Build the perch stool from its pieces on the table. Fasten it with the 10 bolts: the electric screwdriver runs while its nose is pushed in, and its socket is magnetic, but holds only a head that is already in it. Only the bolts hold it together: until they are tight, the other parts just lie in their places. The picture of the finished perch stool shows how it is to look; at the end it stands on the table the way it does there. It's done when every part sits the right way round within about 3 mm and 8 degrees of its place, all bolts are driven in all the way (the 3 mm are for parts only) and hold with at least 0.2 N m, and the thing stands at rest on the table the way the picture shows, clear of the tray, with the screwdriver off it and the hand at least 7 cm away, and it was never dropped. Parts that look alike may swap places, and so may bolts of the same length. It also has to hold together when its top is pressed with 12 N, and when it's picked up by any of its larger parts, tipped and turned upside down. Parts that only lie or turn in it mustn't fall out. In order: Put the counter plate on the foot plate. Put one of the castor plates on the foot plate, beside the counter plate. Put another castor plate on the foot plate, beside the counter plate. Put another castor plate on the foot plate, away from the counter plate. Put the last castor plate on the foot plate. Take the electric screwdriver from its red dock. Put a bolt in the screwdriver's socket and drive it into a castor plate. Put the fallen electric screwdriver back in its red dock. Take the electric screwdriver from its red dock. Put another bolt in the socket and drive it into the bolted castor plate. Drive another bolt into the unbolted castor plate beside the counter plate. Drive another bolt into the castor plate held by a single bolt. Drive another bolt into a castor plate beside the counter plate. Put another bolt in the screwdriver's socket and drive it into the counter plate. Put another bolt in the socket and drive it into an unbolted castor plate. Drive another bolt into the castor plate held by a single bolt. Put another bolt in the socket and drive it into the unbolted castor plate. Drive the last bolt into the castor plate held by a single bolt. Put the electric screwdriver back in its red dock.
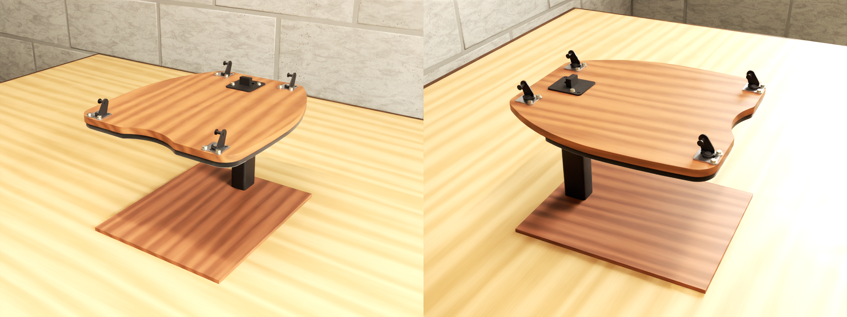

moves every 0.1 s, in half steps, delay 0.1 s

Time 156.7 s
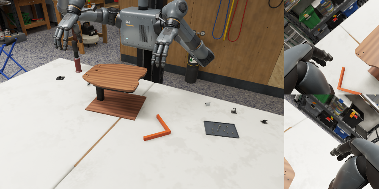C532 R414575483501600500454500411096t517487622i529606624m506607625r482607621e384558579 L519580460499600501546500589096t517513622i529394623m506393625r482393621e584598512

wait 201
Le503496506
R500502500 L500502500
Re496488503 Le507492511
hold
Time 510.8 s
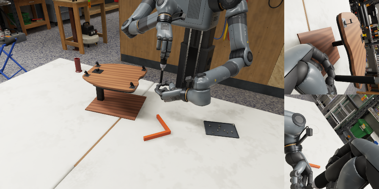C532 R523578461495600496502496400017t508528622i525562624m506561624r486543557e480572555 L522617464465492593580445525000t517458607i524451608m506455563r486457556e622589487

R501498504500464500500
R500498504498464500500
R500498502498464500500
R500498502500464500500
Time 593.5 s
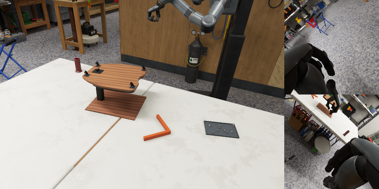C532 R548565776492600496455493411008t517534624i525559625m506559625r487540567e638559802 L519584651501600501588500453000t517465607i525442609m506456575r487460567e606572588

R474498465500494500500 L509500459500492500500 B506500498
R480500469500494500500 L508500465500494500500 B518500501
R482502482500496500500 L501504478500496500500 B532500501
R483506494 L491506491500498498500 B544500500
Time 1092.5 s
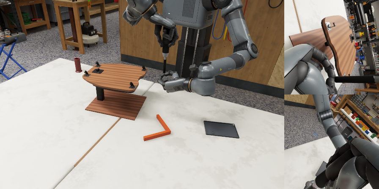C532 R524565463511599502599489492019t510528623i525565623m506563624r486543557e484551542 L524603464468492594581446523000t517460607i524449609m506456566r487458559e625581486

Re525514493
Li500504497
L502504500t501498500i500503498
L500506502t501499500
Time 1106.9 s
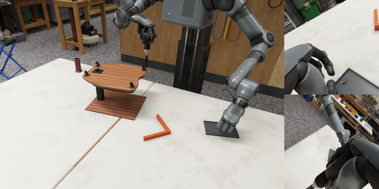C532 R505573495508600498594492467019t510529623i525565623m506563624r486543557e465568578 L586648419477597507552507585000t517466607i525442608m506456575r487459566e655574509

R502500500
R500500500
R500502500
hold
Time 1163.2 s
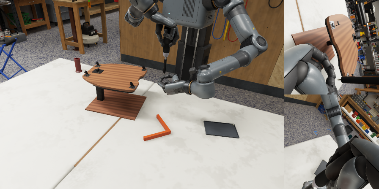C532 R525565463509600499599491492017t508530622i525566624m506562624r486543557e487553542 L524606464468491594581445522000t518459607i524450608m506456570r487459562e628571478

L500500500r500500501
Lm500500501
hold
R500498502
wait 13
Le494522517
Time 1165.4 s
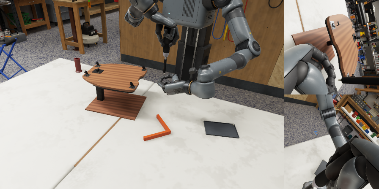C532 R525565463509600499599491492017t508530622i525566624m506562624r486543557e487553542 L524606464468491594581445522000t518459607i524450608m506456571r487459563e625580485

Le493510509
hold
hold
hold
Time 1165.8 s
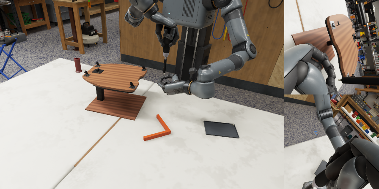C532 R525565463509600499599491492017t508530622i525566624m506562624r486543557e487553542 L524606464468491594581445522000t518459607i524450608m506456571r487459563e624581487

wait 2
R500494500
R496484500500504500500 Lt500501500i500498500m500500501r500500501
R490476497500510500500e482486502 L502502500t500504500i501495500m500500503r500500503
R483480492500520500500e468484510 L504518499498500500500t500506500i501493500m500500504r500501504
R475488489500530500500e464488518 L511532491494500497500
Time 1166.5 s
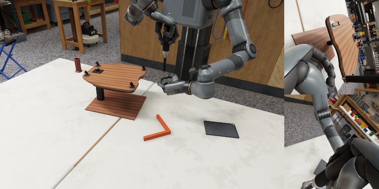C532 R523561462509600499599491486017t508530622i525566624m506562624r486543557e483551543 L525607463468491594581445522000t518461607i525447608m506456572r487459565e624582487

R470492484500534500500e463488522 L525540479483502494500
R464498481500534500500e465490520 L540540469471504488500
R459498477498534500500 L554538458466502486500
R455500474498534500500 L562536453466502486500
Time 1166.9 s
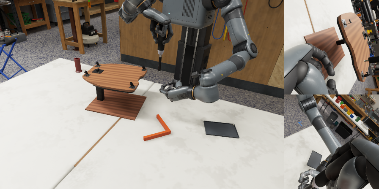C532 R516561458508600497592492462017t508530622i525566624m506562624r486543557e476549547 L531616458470508595578444530000t518465607i525442608m506456575r487460567e627579485

R453502474500536502500 L566532454466504486500
R453502476500536502500 L566530454466504486500
R456502478498534500500 L566530454466502486500
R458504479498534500500 L566530454466502486500
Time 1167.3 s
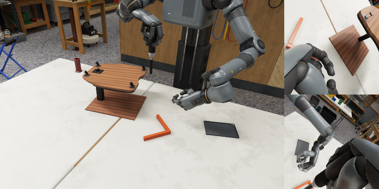C532 R506562452506600495578492438017t508530622i525566624m506562624r486543557e474550549 L546625447474536590572446543000t518465607i525442608m506456575r487460567e633574483

R462504481500534502500 L570530458466504486500
R468502482500534502500 L573528463466504486500
R472502484500534500500 L578524469466502486500
R473504487500534500500 L582520476466502486500
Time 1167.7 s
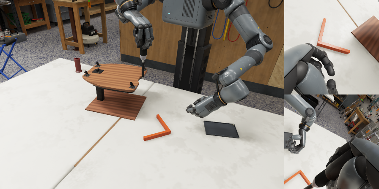C532 R497563447504600494560492420017t508530622i525566624m506562624r486543557e473551551 L562632437481560577568451555000t518465607i525442608m506456575r487460567e642569485

R477504489498534502500 L583518484466504486500
R483504492498532502500 L582514492466504486500e559464531
R488508497500526500500 L585512498466502486500
R494508499500518500500 L587510501467502486500
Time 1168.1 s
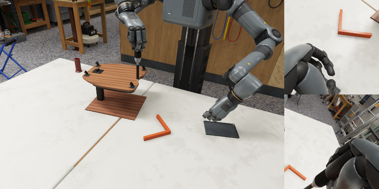C532 R492564444502600492538492408017t508530622i525566624m506562624r486543557e472553552 L581636433490580559564460566000t518465607i525442608m506456575r487460567e655562492

R500504500498510500500 L588510503467504486500
L586512503466504486500
R500498502500500502500 L578516502466502486500
R500498502 L566518502467502486500
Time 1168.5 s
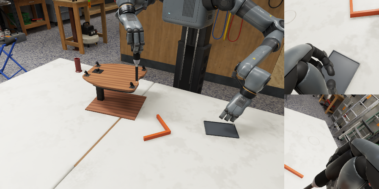C532 R492566444502600492532491405017t508531622i525566624m506562624r486543557e473554553 L601639433501593536562471573000t518465607i525442608m506456575r487460567e665555503

L554522503467504486500
L542526505467504486500
L526528505473502489500
L511524505481500492500
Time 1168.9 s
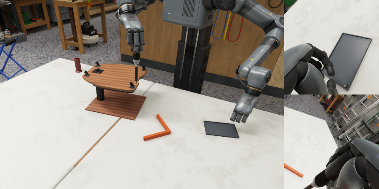C532 R492566444501600492532492406017t508531622i525566624m506562624r486543557e473554553 L612645433511599512561483577000t518465607i525442608m506456575r487460567e668558514

L504514502
L500506502498500500500
hold
hold
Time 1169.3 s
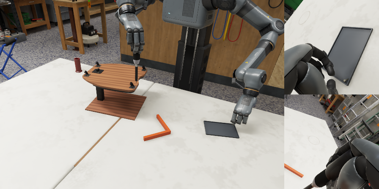C532 R492566444501600492532492406017t508531622i525566624m506562624r486543557e473554553 L612647433514599506561487578000t518465607i525442608m506456575r487460567e668560516

hold
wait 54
R500498502
R493506505
R487518510
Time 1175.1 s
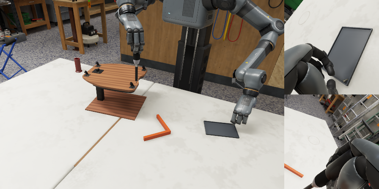C532 R492566444501600492532492406017t508531622i525566624m506562624r486543557e472555553 L612647433514599506561487578000t518465607i525442608m506456575r487460567e668560516

R487522508
R492520499
R497514496
R500508498
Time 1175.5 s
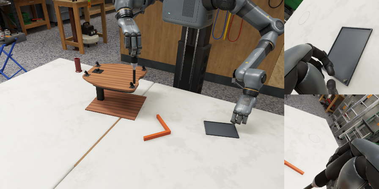C532 R489571445501600492532492406017t508531622i525566624m506562624r486543557e472557555 L612647433514599506561487578000t518465607i525442608m506456575r487460567e668560516

R500502498
R500500500
R500500500
hold
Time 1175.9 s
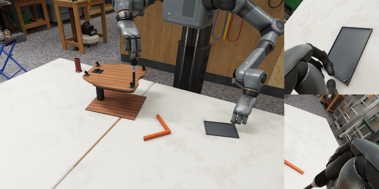C532 R489572444501600492532492406017t508531622i525566624m506562624r486543557e472557555 L612647433514599506561487578000t518465607i525442608m506456575r487460567e668560516

hold
hold
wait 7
R500500502
R500502500
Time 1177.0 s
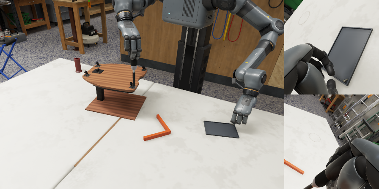C532 R489572444501600492532492406017t508531622i525566624m506562624r486543557e473557555 L612647433514599506561487578000t518465607i525442608m506456575r487460567e668560516

R500502500
R500500500
R500500500
R500500500
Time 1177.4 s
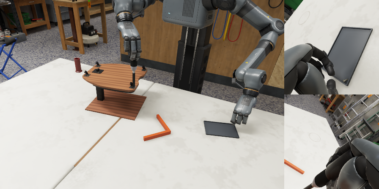C532 R489573444501600492532492406017t508531622i525566624m506562624r486543557e473557555 L612647433514599506561487578000t518465607i525442608m506456575r487460567e668560516

R500500500
R498502500
hold
R500500500
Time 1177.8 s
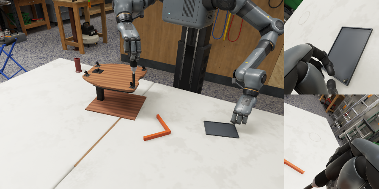C532 R489574444501600492532492406017t508530622i525566624m506562624r486543557e473557555 L612647433514599506561487578000t518465607i525442608m506456575r487460567e668560516

R500502500
hold
R500500502
hold
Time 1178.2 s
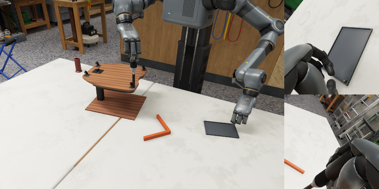C532 R489575444501600492532492406017t508530622i525566624m506562624r486543557e473557555 L612647433514599506561487578000t518465607i525442608m506456575r487460567e668560516

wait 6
R500500500
R500506500
R500510500500500502500
R500516502
R500520502
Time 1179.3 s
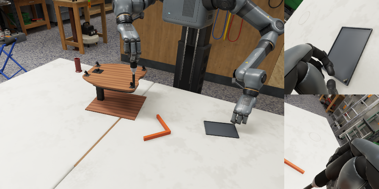C532 R489575444501600492532492406017t508531622i525566624m506562623r486543557e473558555 L613647433514599506561487578000t518465607i525442608m506456575r487460567e668560516

R498522500
R498524500
R498528500
R498530500
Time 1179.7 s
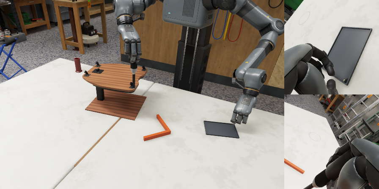C532 R489576444501600491532491406017t508531622i525566623m506562623r486543557e473559555 L613647433513599506561487578000t518465607i525442608m506456575r487460567e668560516

R496532500t513534485i499486495m500485493
hold
R496534498
Ri499486496
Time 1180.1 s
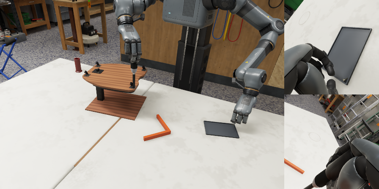C532 R489576444500600490532491406017t509531622i525566623m506562623r486543557e473559556 L613647433513599506561487578000t518465607i525442608m506456575r487460567e668560516

R496536498
hold
hold
hold
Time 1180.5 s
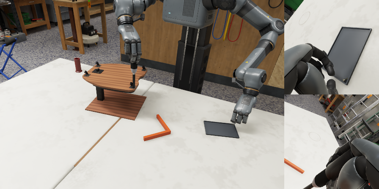C532 R489576444500600490532491406017t509531622i525566624m506562623r486543557e473559555 L613647433513599506561487578000t518465607i525442608m506456575r487460567e668560516

hold
hold
L499502496
R498536498
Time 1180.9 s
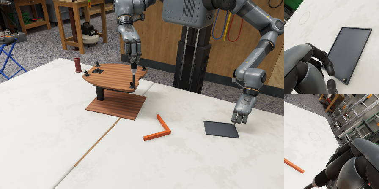C532 R489576444500600491532491406017t509531622i525566624m506562623r486543557e473559555 L613647433513599506561487578000t518465607i525442608m506456575r487460567e668560516

hold
hold
R496536500
hold
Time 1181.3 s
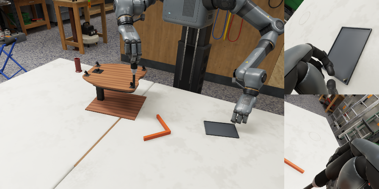C532 R489576444500600490532491406017t509531622i525566624m506562623r486543557e473559555 L613647433513599506561487578000t518465607i525442608m506456575r487460567e668560516

R496536498
hold
hold
hold
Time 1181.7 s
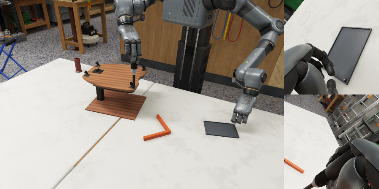C532 R489577444500600490532491406017t509531622i525566624m506562623r486543557e473559556 L613647433513599506561487578000t518465607i525442608m506456575r487460567e668560516

R496536498
hold
hold
R498536498
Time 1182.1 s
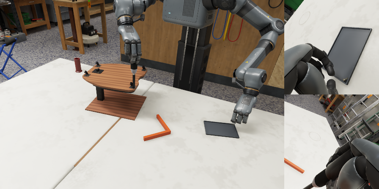C532 R489577444500600490532491406017t509531622i525566624m506562623r486543557e473559556 L613647433513599506561487578000t518465607i525442608m506456575r487460567e668560516

hold
hold
R496538498
hold
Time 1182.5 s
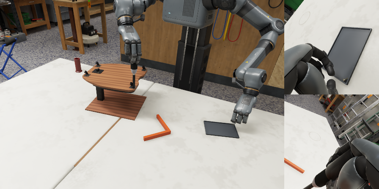C532 R489577444500600490532491406017t509531622i525566624m506562623r486543557e473559555 L613647433513599506561487578000t518465607i525442608m506456575r487460567e668560516

R496536500502500498500
hold
R494536499t514532486
R496538500t513533486
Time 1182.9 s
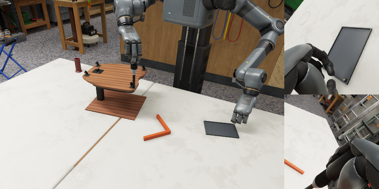C532 R489577444500599489532490406016t508531622i525566624m506562623r486543557e473559556 L613647433513599506561487578000t518465607i525442608m506456575r487460567e668560516

hold
hold
hold
hold
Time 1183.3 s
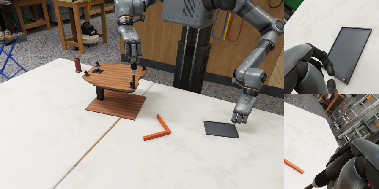C532 R489577444500599489532490406016t508531622i525566624m506562623r486543557e473559556 L613647433513599506561487578000t518465607i525442608m506456575r487460567e668560516

hold
hold
Re522526501
hold
